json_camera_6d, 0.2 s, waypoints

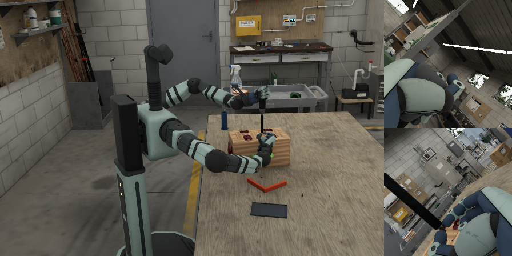R 337 26 1846, -36 -46 82, 93 -18 31, 4, tips 15 25 90, 16 45 91, 6 38 53, -8 36 48. L 332 -163 1724, 14 2 -99, -93 34 -12, 0, tips 33 -54 86, 16 -30 64, 4 -28 61, -8 -26 55. Base. Camera 892, -5 -94 -34
{"right": {"position": [0.337, 0.026, 1.846], "rotation": [-0.006, -0.872, -0.490, 0.934, -0.180, 0.309], "gripper": 0.004, "thumb": [0.015, 0.025, 0.090], "index": [0.016, 0.045, 0.091], "middle": [0.006, 0.038, 0.053], "ring": [-0.008, 0.036, 0.048]}, "left": {"position": [0.332, -0.163, 1.724], "rotation": [-0.330, -0.941, -0.069, -0.934, 0.336, -0.120], "gripper": 0.000, "thumb": [0.033, -0.054, 0.086], "index": [0.016, -0.030, 0.064], "middle": [0.004, -0.028, 0.061], "ring": [-0.008, -0.026, 0.055]}, "base": [0.000, 0.000, 0.000]}

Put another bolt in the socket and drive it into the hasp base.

{"right": {"position": [0.337, 0.026, 1.846], "rotation": [-0.006, -0.872, -0.490, 0.934, -0.180, 0.309], "gripper": 0.018, "thumb": [0.014, 0.017, 0.091], "index": [0.014, 0.057, 0.091], "middle": [0.006, 0.037, 0.057], "ring": [-0.008, 0.035, 0.052]}, "left": {"position": [0.332, -0.163, 1.723], "rotation": [-0.330, -0.941, -0.072, -0.934, 0.337, -0.118], "gripper": 0.000, "thumb": [0.028, -0.064, 0.080], "index": [0.017, -0.037, 0.042], "middle": [0.005, -0.038, 0.044], "ring": [-0.007, -0.037, 0.041]}, "base": [0.000, 0.000, 0.000]}
